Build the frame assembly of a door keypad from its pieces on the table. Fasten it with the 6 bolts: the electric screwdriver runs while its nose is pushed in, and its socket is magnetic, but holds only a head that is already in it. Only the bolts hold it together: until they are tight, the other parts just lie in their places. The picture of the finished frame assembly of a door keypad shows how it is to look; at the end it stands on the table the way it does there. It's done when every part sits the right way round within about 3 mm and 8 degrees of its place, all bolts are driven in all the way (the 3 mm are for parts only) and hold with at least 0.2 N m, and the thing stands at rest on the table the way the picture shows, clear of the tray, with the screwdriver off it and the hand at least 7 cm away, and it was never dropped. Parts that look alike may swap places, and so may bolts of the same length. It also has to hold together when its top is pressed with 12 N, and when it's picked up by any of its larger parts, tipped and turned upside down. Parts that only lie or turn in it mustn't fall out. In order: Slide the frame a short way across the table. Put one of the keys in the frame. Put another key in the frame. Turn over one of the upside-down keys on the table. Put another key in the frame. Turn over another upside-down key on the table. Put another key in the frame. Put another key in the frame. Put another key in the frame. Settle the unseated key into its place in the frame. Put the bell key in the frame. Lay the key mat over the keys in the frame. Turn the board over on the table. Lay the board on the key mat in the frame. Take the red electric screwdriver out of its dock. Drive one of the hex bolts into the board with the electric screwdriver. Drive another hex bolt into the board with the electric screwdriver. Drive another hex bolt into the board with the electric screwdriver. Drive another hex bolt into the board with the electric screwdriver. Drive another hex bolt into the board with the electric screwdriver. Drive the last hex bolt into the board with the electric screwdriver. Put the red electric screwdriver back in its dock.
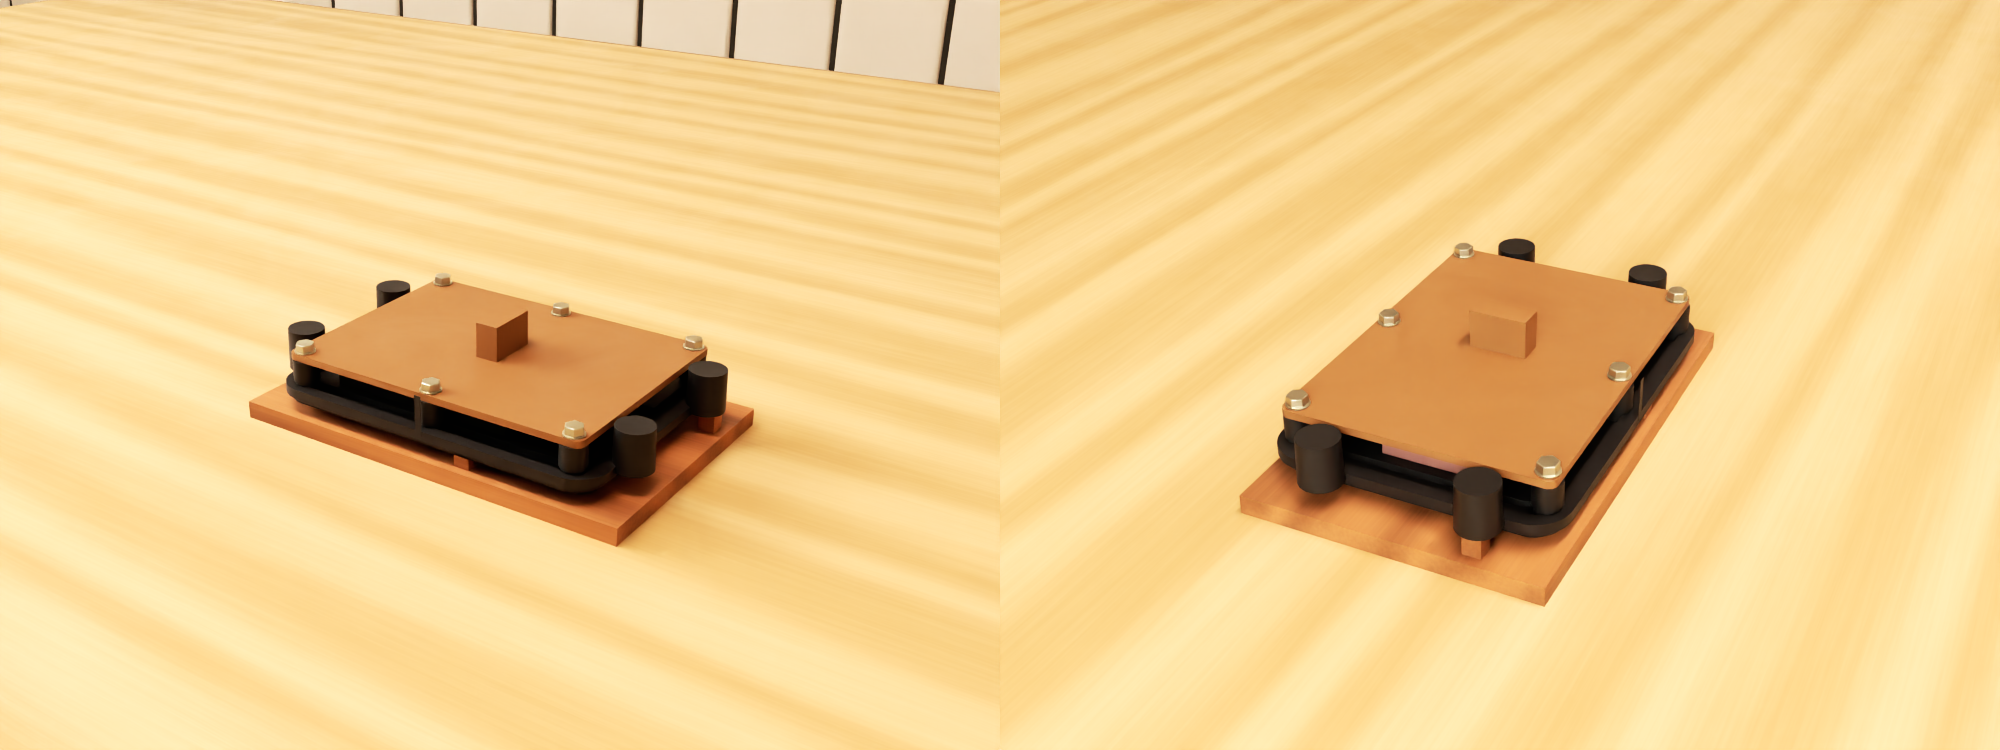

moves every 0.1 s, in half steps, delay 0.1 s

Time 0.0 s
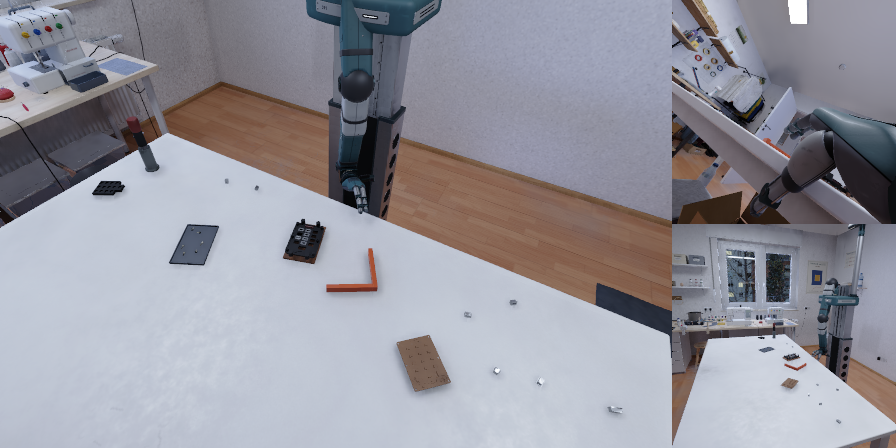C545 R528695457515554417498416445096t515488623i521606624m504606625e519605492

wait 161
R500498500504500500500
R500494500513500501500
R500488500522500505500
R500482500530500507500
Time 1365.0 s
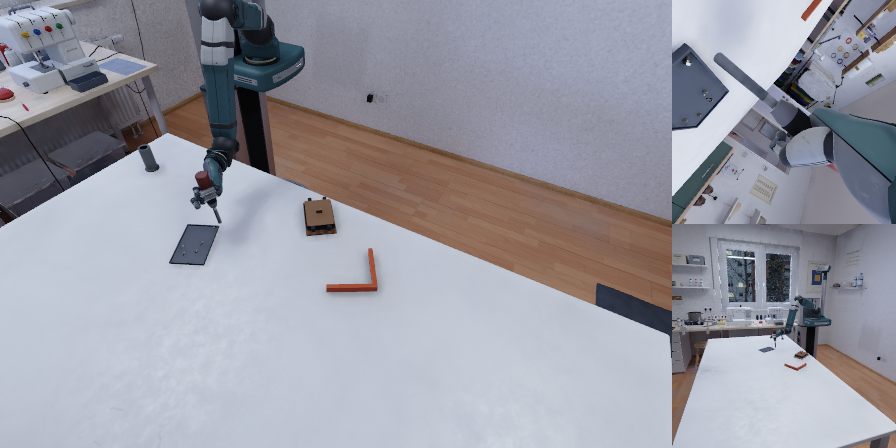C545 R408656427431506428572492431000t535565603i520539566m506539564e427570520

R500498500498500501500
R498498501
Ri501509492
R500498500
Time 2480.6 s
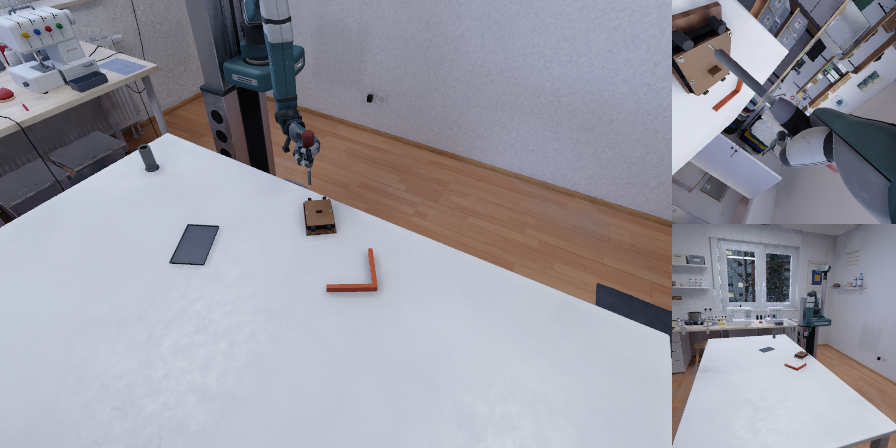C545 R479644458471500404596494471000t535565602i520540565m505540564e461555531

R500504464502502499500
R502504451502502499500
R502502444500504500500
R500502445
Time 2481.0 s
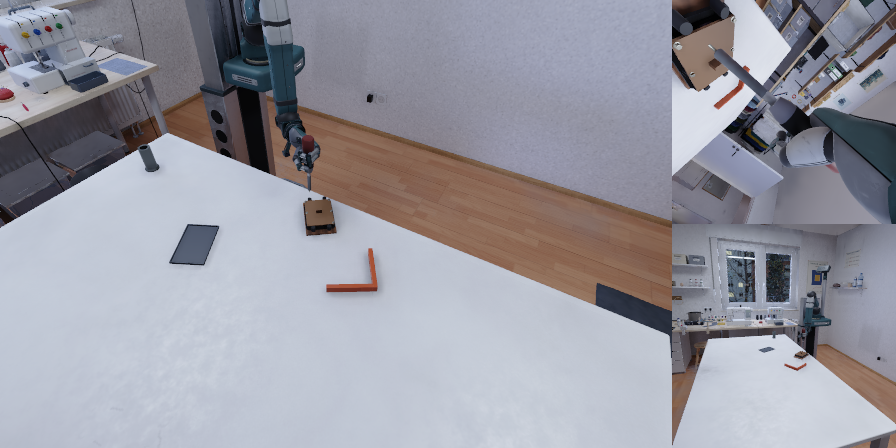C545 R480645450470500405595494470000t535565602i520540565m505540564e460557530

R502504444502504499500
R502504444
R501502442502502499500
R499502443502504499500
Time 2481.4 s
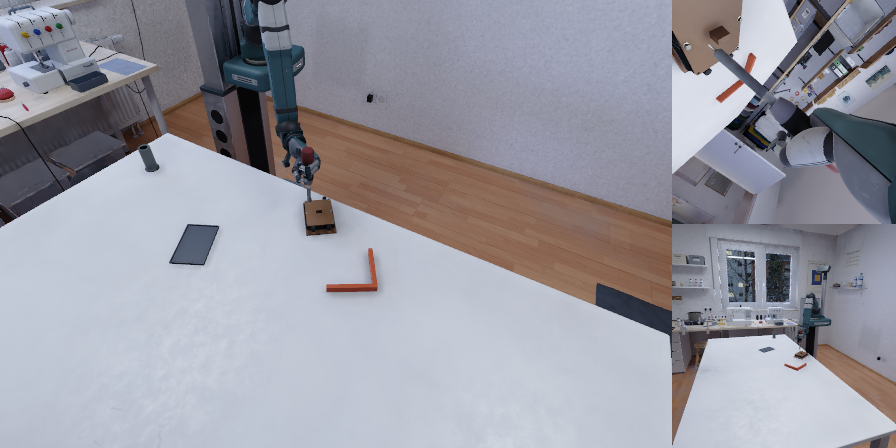C545 R479646438467500406594494467000t535565602i520540565m505540564e460561527

R498502446
R499504454502502499500
R500508464502502499500
R501514478
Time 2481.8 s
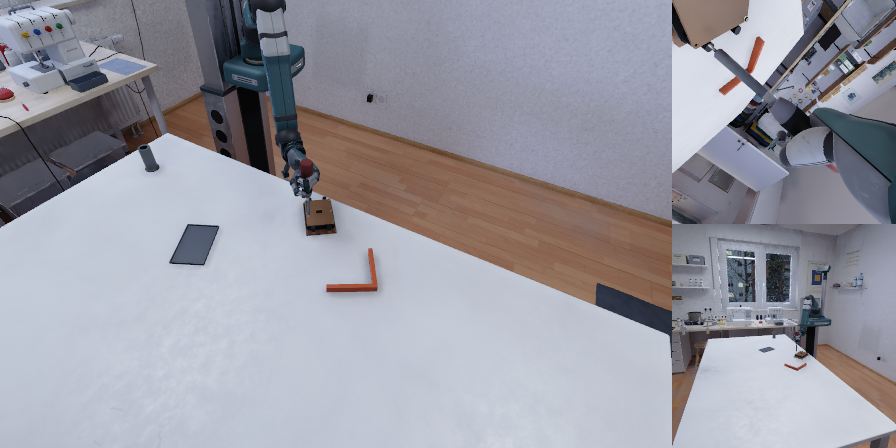C545 R479647426465500406593494465000t535565602i520540565m505540564e458566524

R501520491
R502514499
hold
hold
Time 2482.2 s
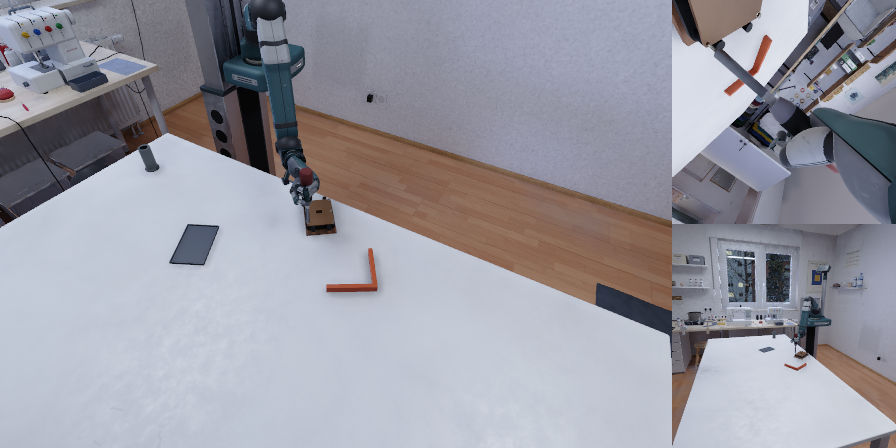C545 R479651423464500407593494465000t535565602i520540565m505540564e459570522

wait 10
Ri501508493
hold
hold
hold
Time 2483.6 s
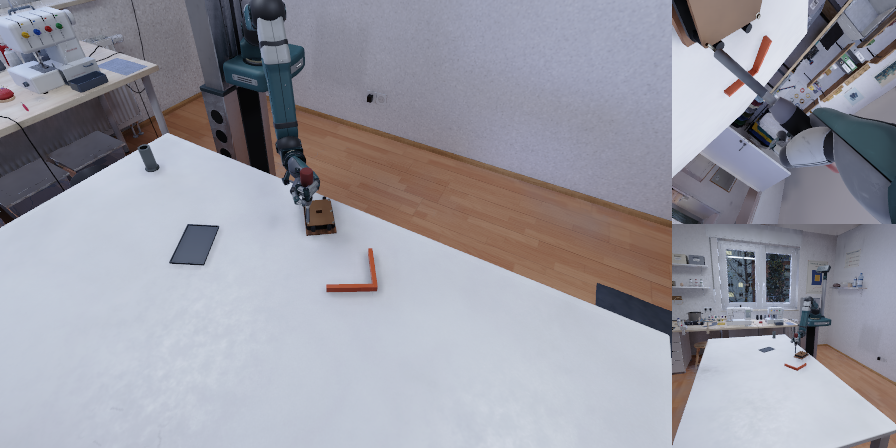C545 R479651423465500406593494465000t535565602i520540564m505540564e459570522

hold
Rm501506496
hold
hold
hold
Ri502509494
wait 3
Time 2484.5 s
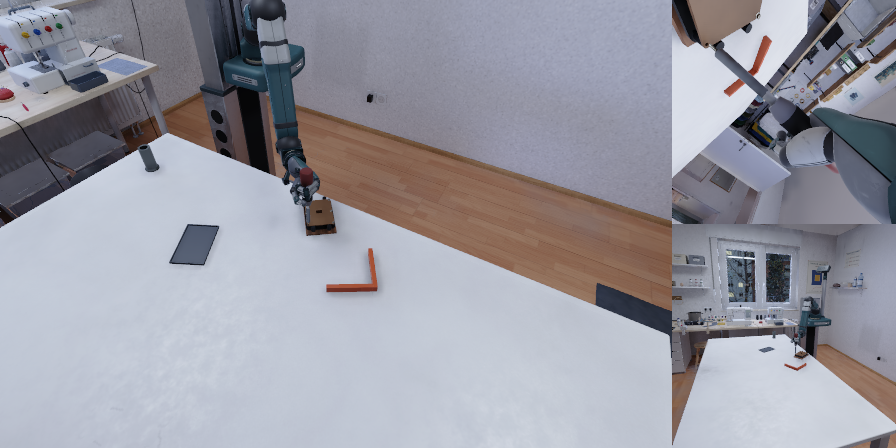C545 R479651423465500406593494465000t535565602i521540565m506540563e459570522

Ri501509494m500506496
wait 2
R499500498
R499502496
R501502496i500509494m499506496
R501500497
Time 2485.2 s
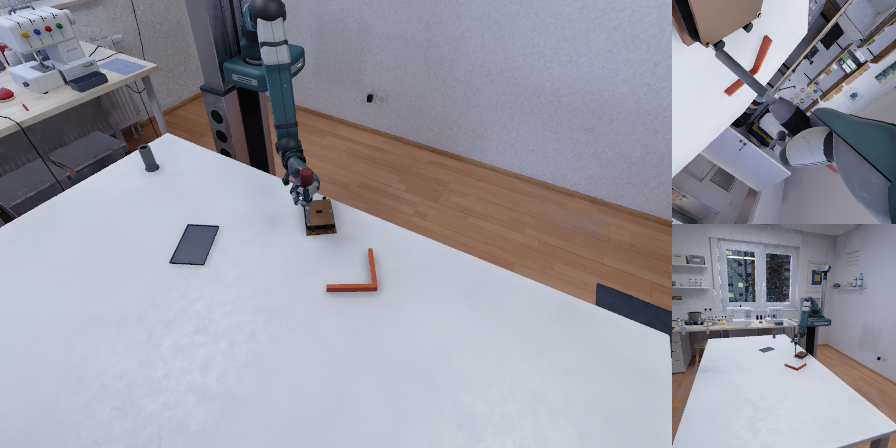C545 R479651422464500407593494465000t535565602i521540565m506540564e459571522

R502500499
R503500501
R501498504
R499498504
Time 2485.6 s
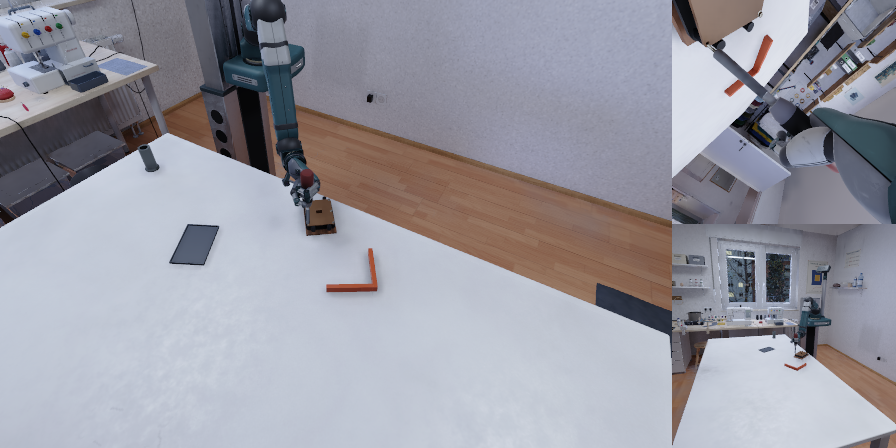C545 R479651422465500406593494465000t535565602i520540565m505540564e459571522

R497498503i502509493m501506495
R497498503
R496498501
hold
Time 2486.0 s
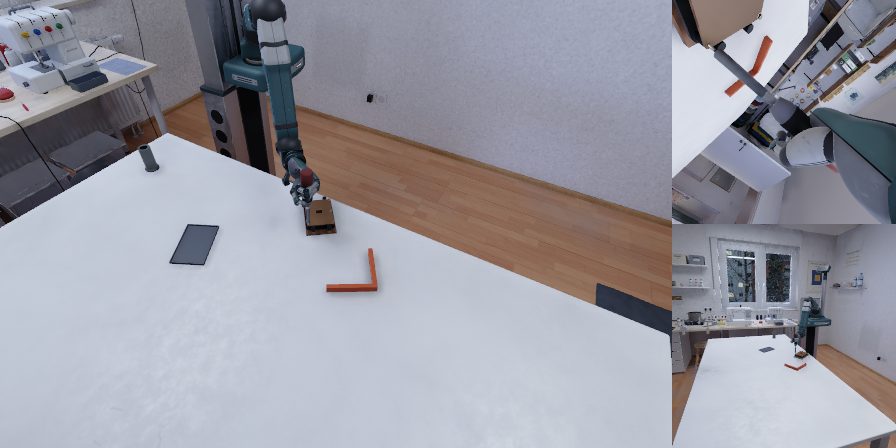C545 R479651423465500407593494465000t535565602i520540564m505540563e459570522

R497500499i501509494
R499500498
R501500497
hold
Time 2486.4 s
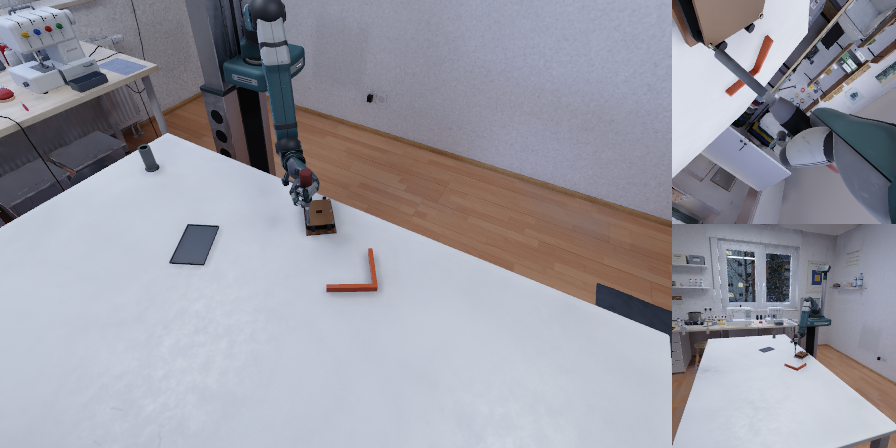C545 R478651422464500407593494464000t535565602i520540564m506540563e459571522

R502498499
hold
R503498501
R501500502
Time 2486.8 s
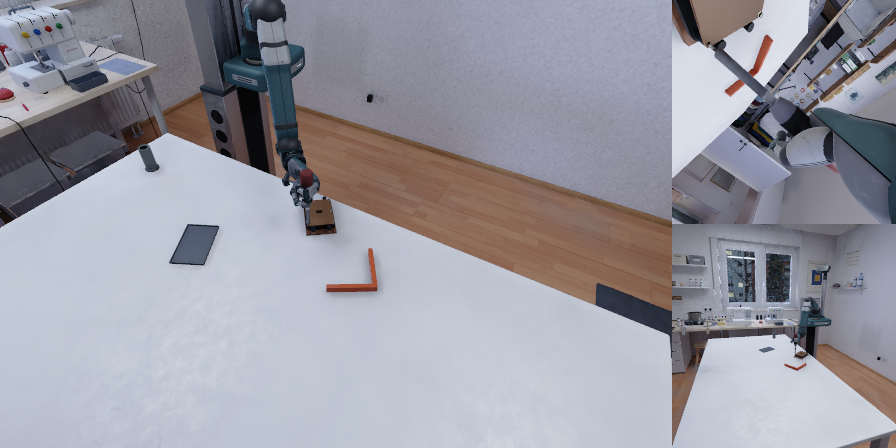C545 R479651422464500407593494465000t535565602i520540564m506540563e459571522

R501500502
R499500503
hold
R499500503500500500500
hold
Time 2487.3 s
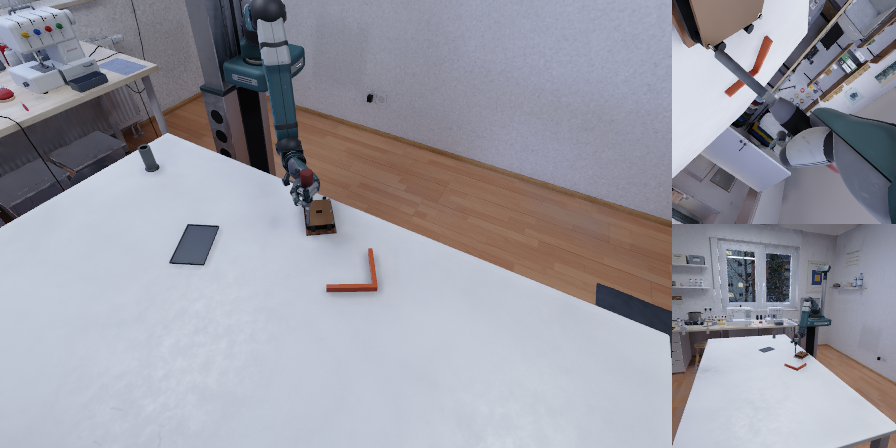C545 R479651422465500407593494465000t535565602i520540564m506540563e459571522

R498502501
hold
R501498497
hold
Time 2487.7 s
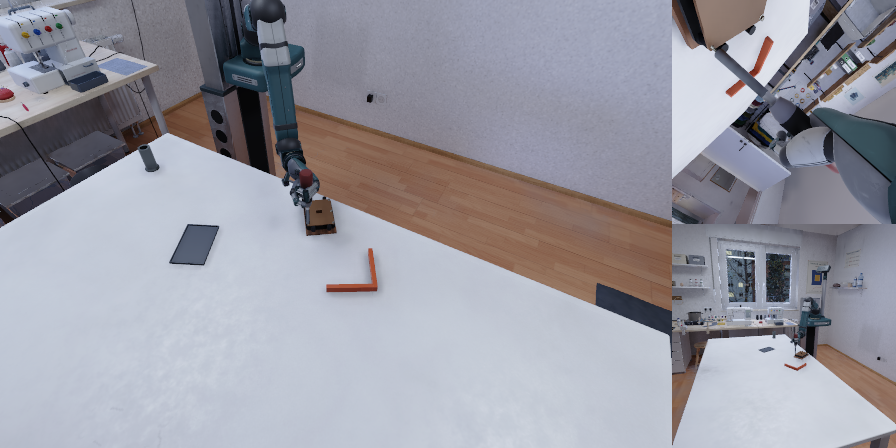C545 R479652423464500407593494464000t535565602i520540564m506540563e459571522

hold
Rm500506496
R500500500
hold
hold
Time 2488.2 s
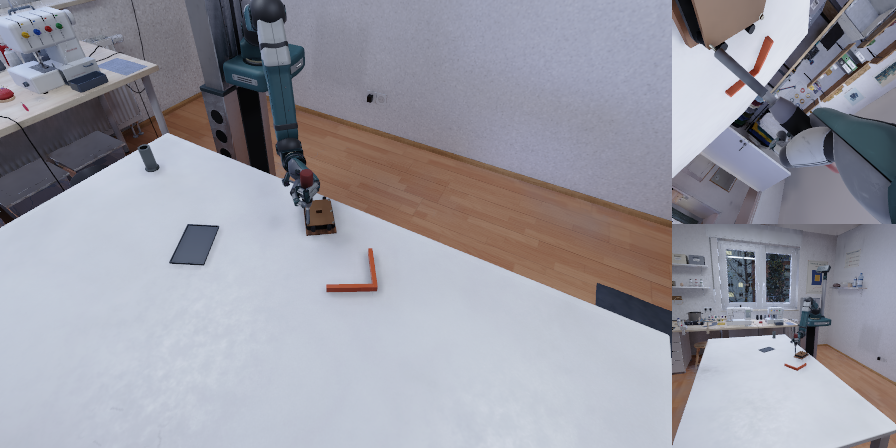C545 R479652422465500407593494465000t535565602i520540564m505540564e459571522

hold
R499498503
hold
R500500500
hold
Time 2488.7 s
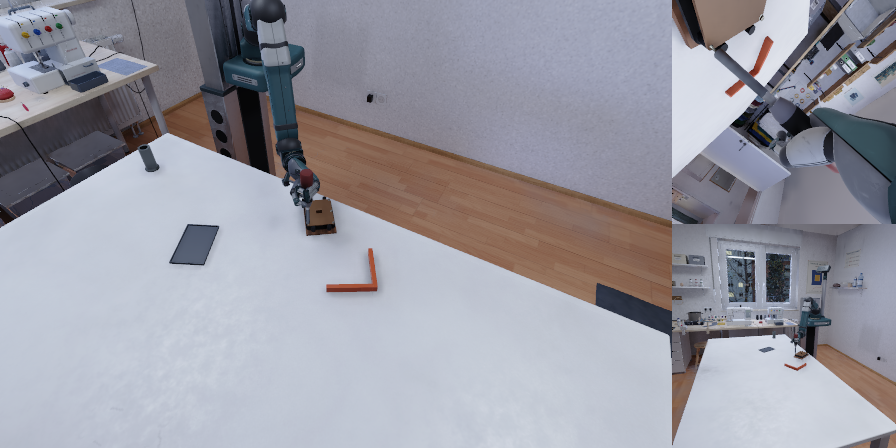C545 R479652423465500407593494465000t535565602i520540564m505540564e459571522

hold
R500500500
R500502500
hold
hold
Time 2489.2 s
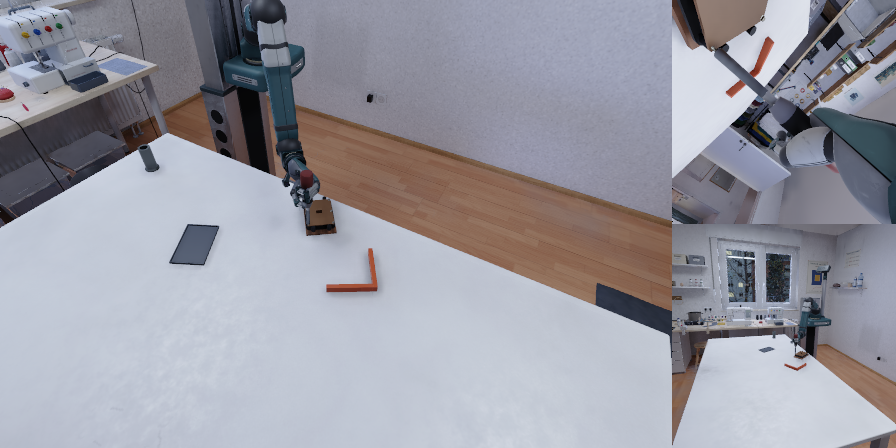C545 R479652422465500406593494465000t535565602i520540564m505540564e459572521

hold
hold
hold
hold
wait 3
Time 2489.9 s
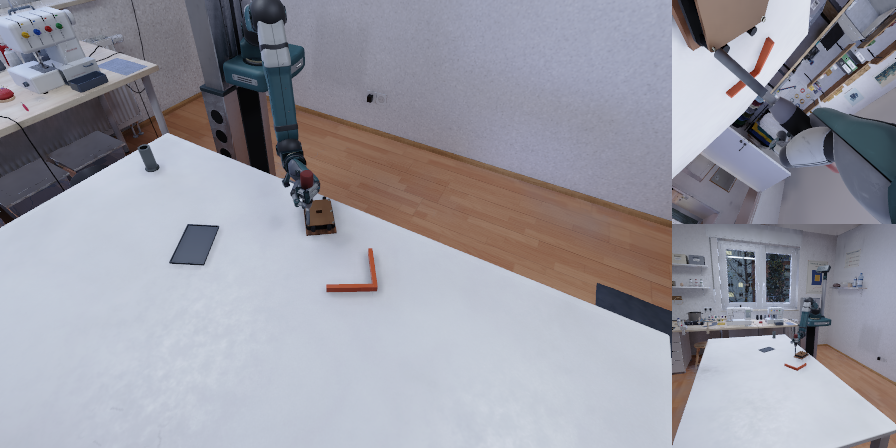C545 R479653422465500406593494465000t535565602i520540564m505540564e459572521

hold
hold
hold
hold
Ri502509494
hold
hold
hold
Ri501509494
Rm500506495
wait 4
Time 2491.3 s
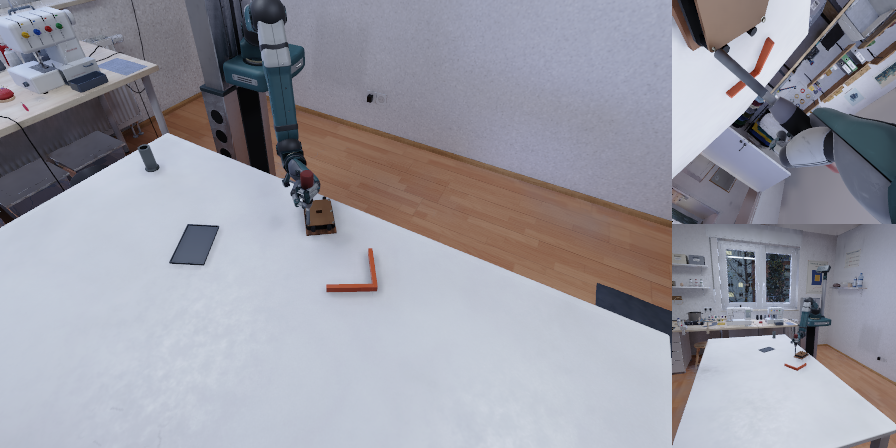C545 R479653422465500406593494465000t535565602i521540564m505540564e459572521

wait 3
Ri501509494
hold
hold
R498500501
R497502499
R497504499
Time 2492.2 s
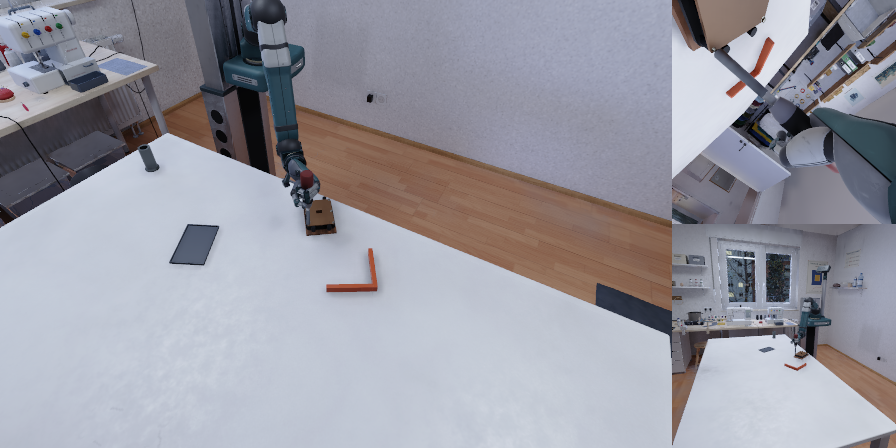C545 R479653423465500406593494465000t535565602i520540564m505540563e459572521

R497506499
R497510499
R497512499
R498510501
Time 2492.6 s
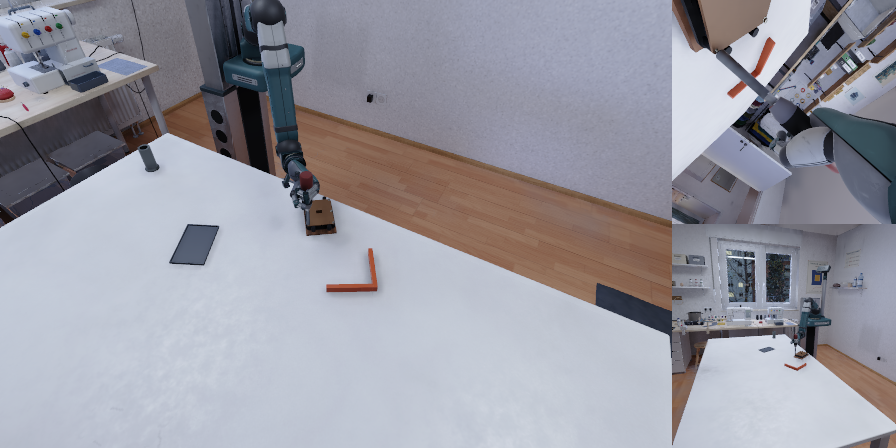C545 R479654422464501407593494464000t535565602i520540564m505540564e459572521

R500508500498500501500
R500508500
hold
hold
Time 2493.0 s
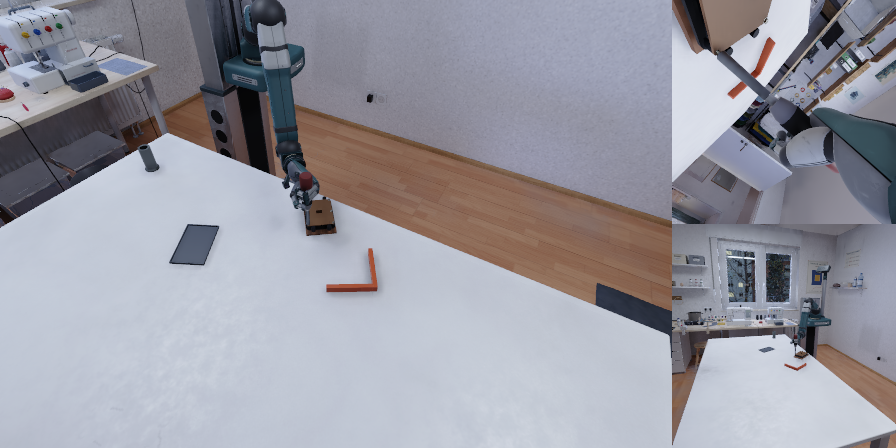C545 R478654422464501407593493464000t535565602i520540564m505540564e459573521

Rm501506496
hold
hold
hold
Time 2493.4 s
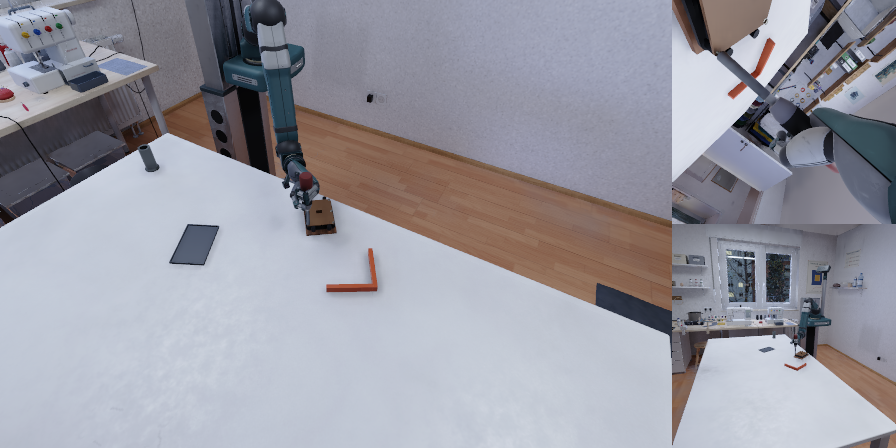C545 R478654422464501407593493464000t535565602i520540564m506540564e459573521

hold
hold
Rm500506495
hold
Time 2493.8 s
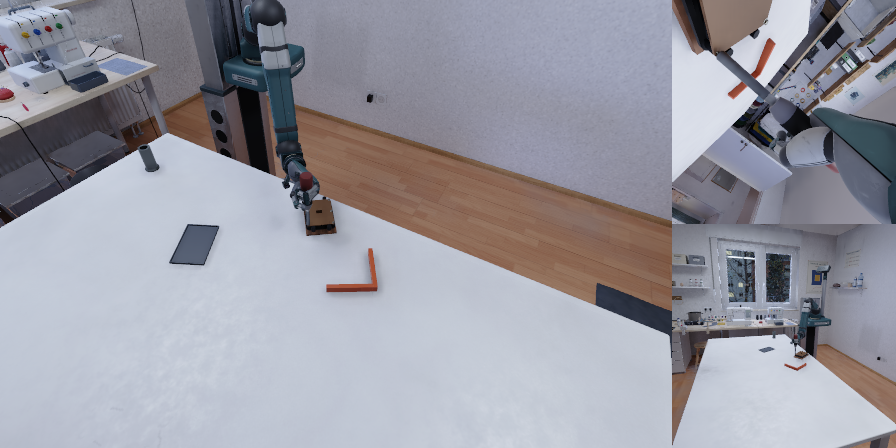C545 R479654422464501407593493464000t535565602i520540565m506540564e459573521

hold
R498504501
R501500502
R501498502
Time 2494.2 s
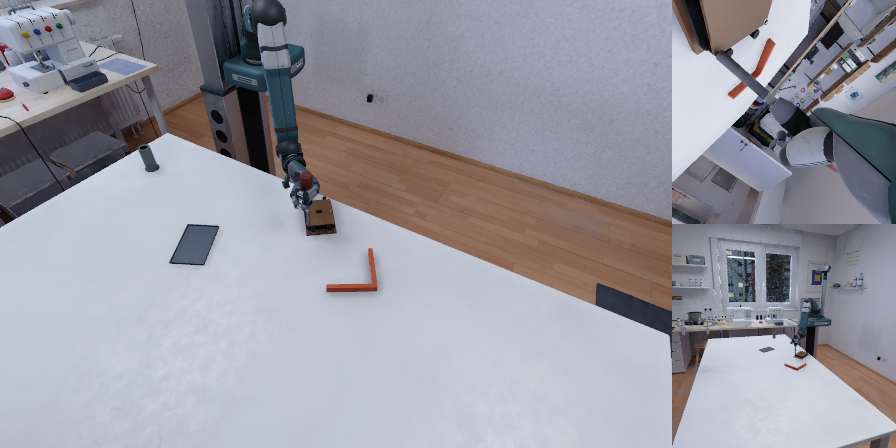C545 R479654422464501407593493464000t535565602i520540564m505540564e459573521

R501498502
hold
R500498500
hold
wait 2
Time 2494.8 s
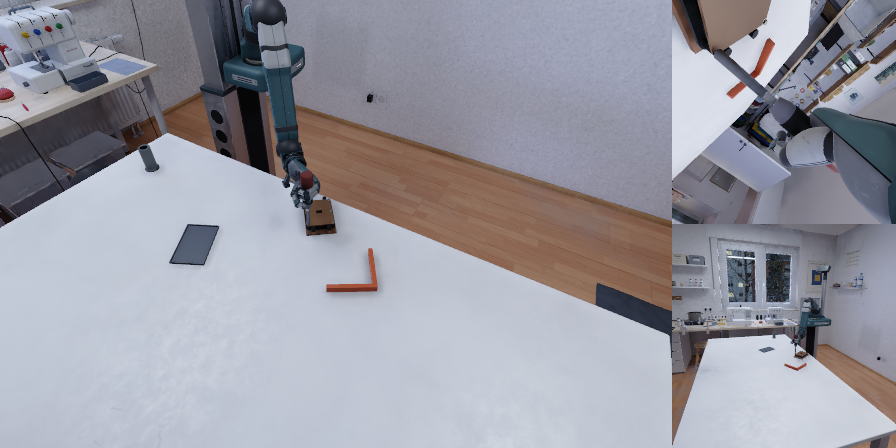C545 R479653423465500406593494465000t535565602i520540564m505540564e459572521

hold
hold
hold
hold
Ri501509495
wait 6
Ri501509494
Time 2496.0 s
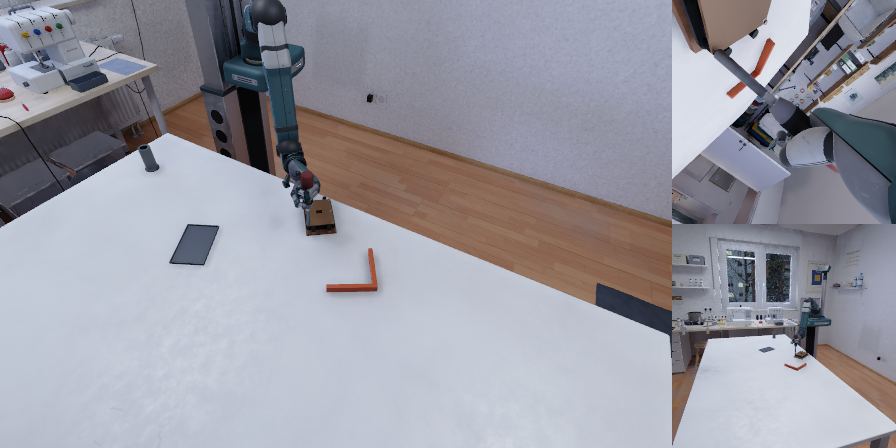C545 R479653423465500406593494465000t535565602i520540565m505540564e459572521

hold
hold
hold
hold
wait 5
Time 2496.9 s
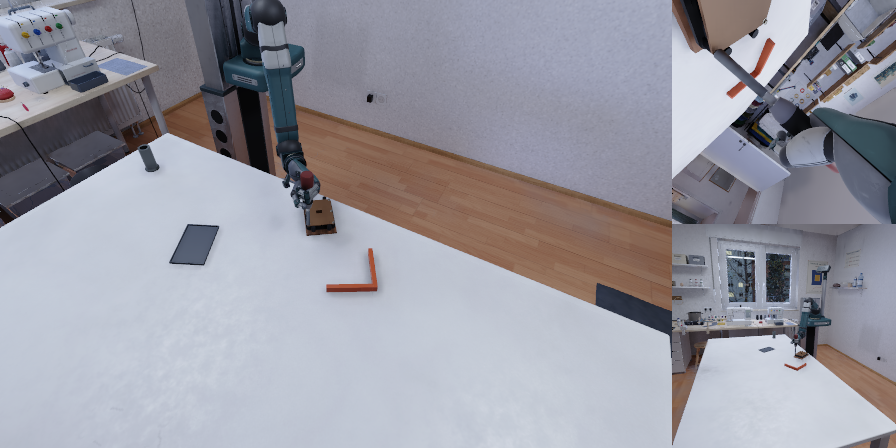C545 R479653423465500406593494465000t535565602i520540565m505540564e459573521

hold
Ri502509494
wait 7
Ri501509494
hold
hold
hold
hold
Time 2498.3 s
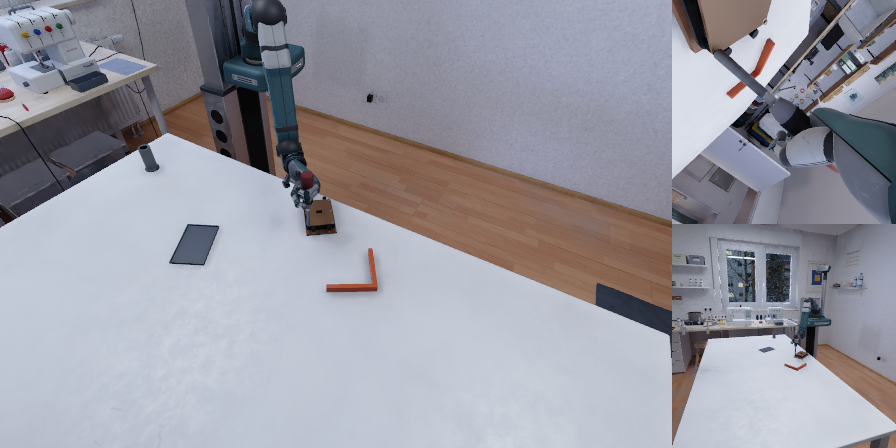C545 R479653423465500406593494465000t535565602i520540565m505540564e459572521

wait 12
Ri501509494
hold
hold
hold
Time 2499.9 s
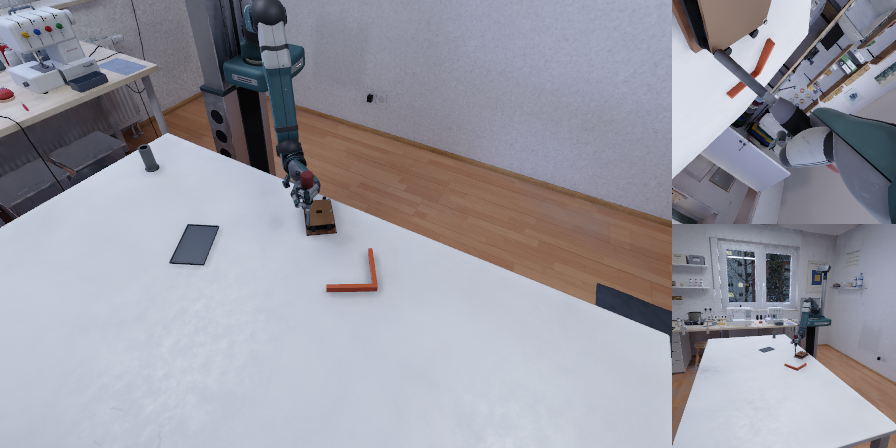C545 R479653423465500406593494465000t535565602i520540565m505540564e459572521

hold
hold
hold
hold
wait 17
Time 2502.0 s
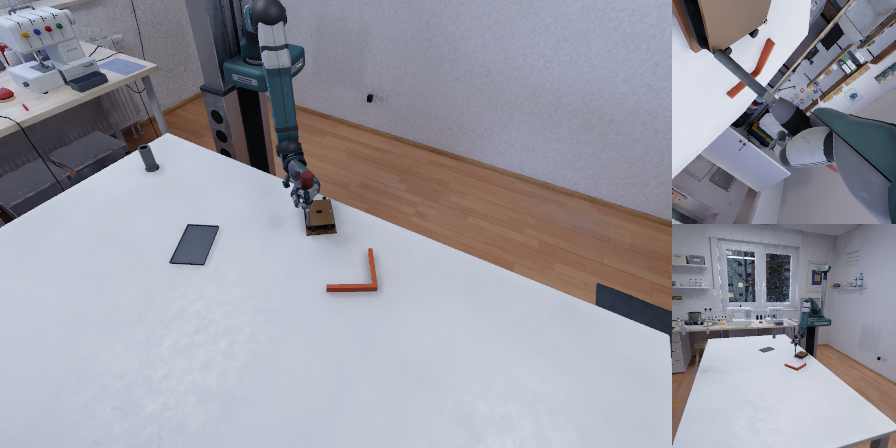C545 R479653423465500406593494465000t535565602i520540565m505540564e459572521

Rm500505495
hold
hold
hold
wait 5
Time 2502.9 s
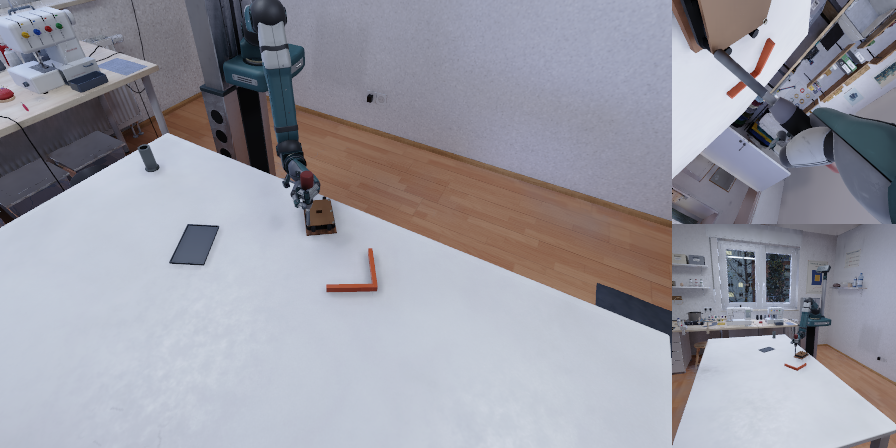C545 R479653423465500406593494465000t535565602i520540564m505540563e459572521

hold
hold
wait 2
R498500501
R497504499m501506496
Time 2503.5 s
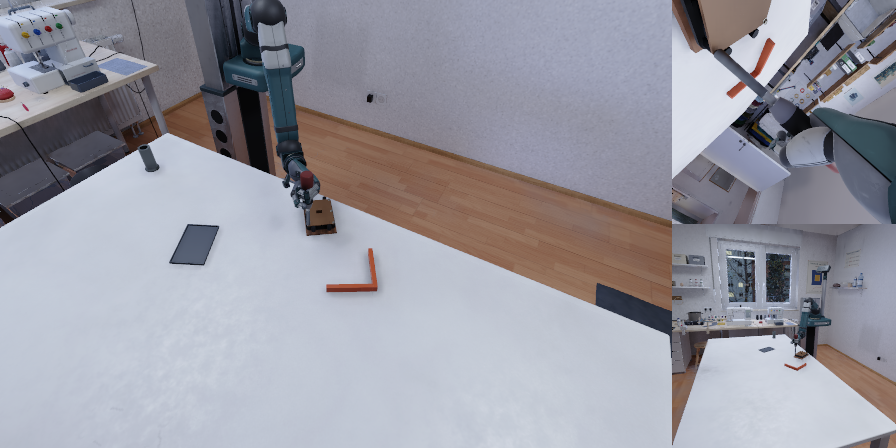C545 R479653423465500406593494465000t535565602i520540564m505540563e459572521

R495510498
R494516496
R494520496i501509495
R497520497500502500500
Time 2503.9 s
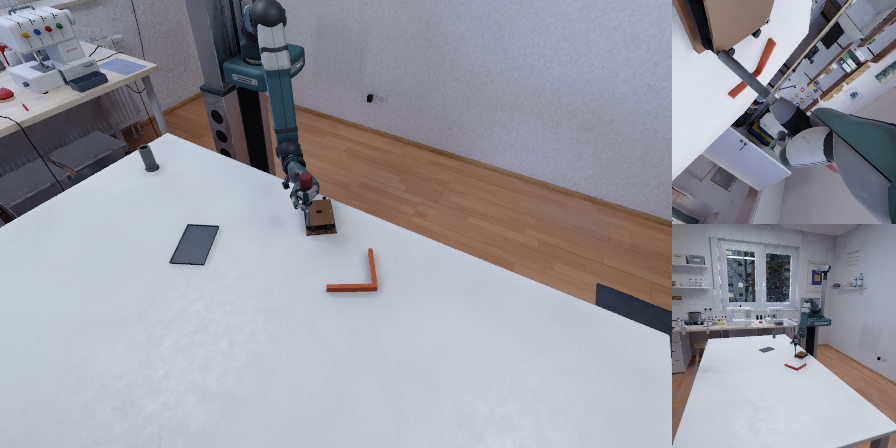C545 R478654422464500407593493464000t535565602i520540564m506540564e459574521

R497520497
R497522499
R496522499m500505495
hold
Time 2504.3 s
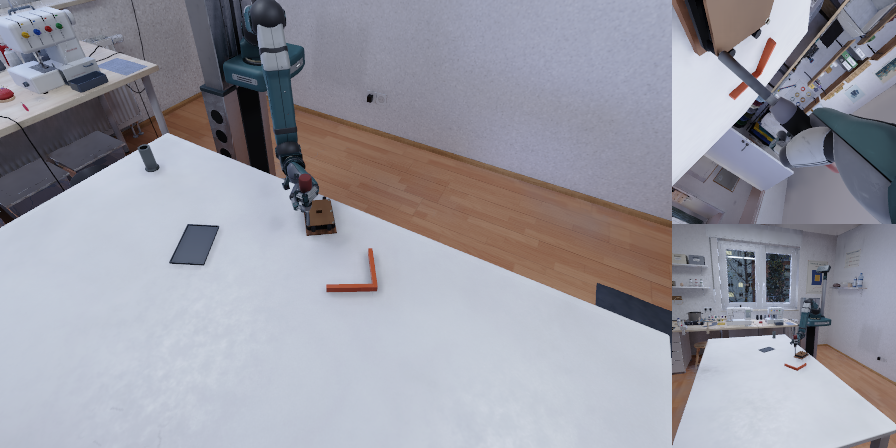C545 R478655422464502407593492464000t535565602i520540565m506540564e459574520

Ri502509494
hold
hold
Rm500505494
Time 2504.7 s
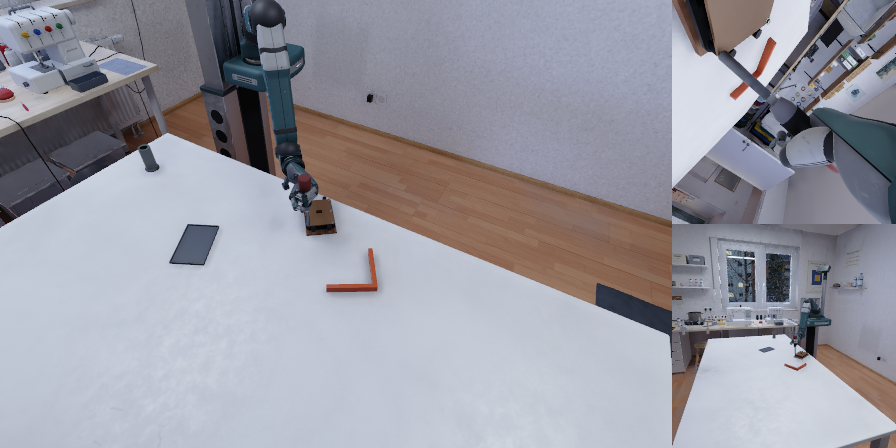C545 R478655421464503407593492464000t535565602i520540565m505540564e458574520

hold
hold
hold
hold
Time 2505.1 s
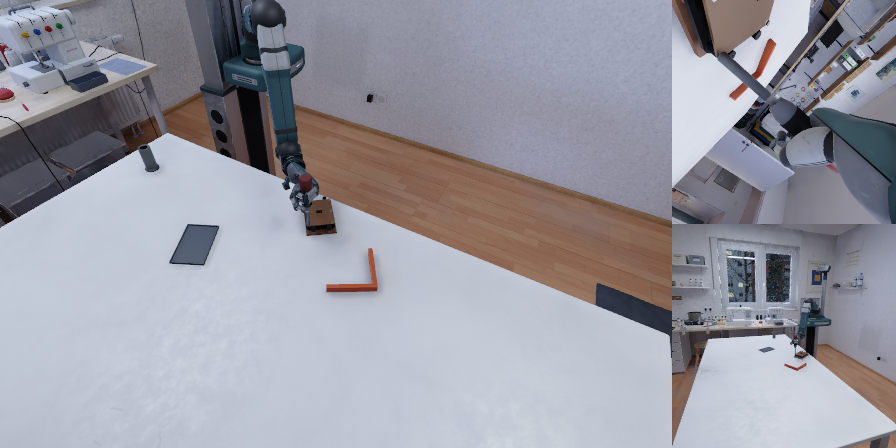C545 R478655422464503407593492464000t535565602i520540564m505540564e459574520

hold
hold
R498520501
hold
Rm501506495
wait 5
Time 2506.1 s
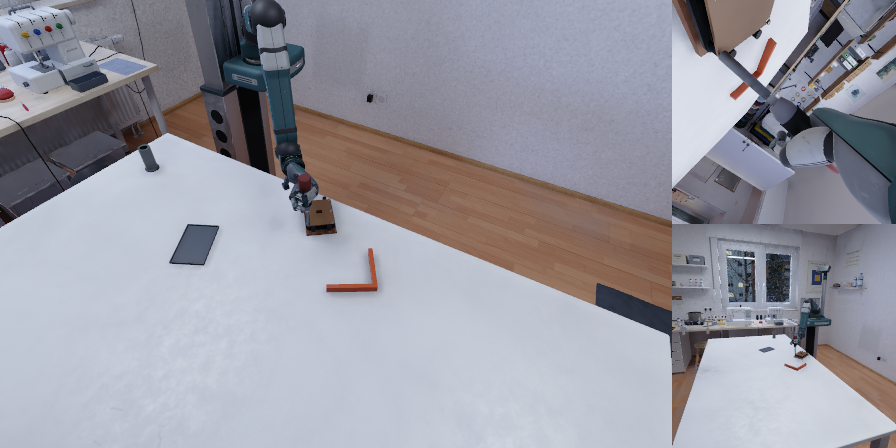C545 R478655421464503407593492464000t535565602i520540564m506540564e458574520

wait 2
R498518501
R501510504
R506498506496500506500
R509492507491498505500
R508490512489498506500
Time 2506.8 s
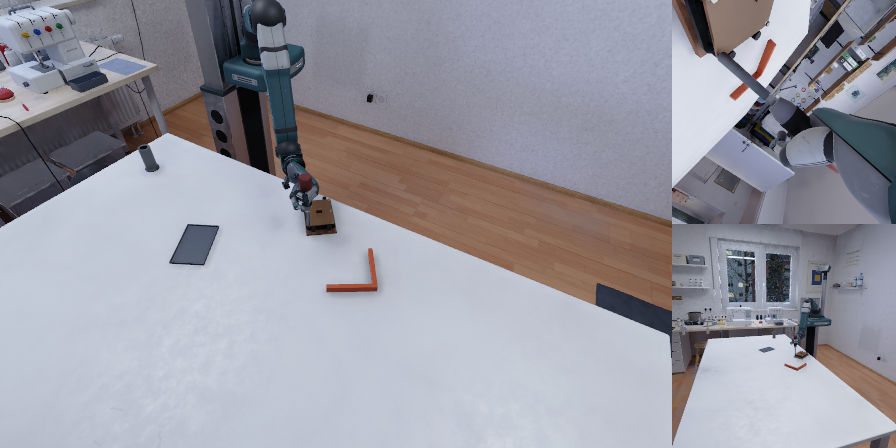C545 R478655422464503407593493464000t535565602i521540565m506540564e459573521

R510492518484498510500
R515490524477498512500
R516490533471498514500i500509495m500506495
R516492535469500515500
